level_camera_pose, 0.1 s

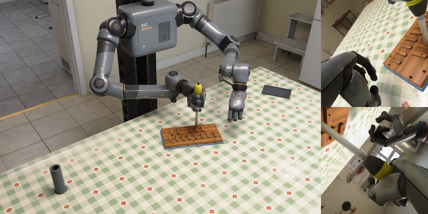R 143 770 1172, -3 4 -100, 100 1 -3, 0, tips 38 58 105, 24 36 71, 6 36 70, -12 32 64. L 310 879 1231, 0 100 0, 23 0 97, 1, tips 17 -34 107, 25 -59 109, 6 -44 75, -13 -40 66. Base. Camera 950, -1 55 84, 100 2 0
R536692543497504400600501497000t500500500i500500500m500500500r500500500 L577720558500600500523500597001t500500500i500500500m500500500r500500500 B500500500

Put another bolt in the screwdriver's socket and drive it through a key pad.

R536694543497503400600501497000t499504498i499508486m502510487r501512490 L578720558500600500523500597002m500500499
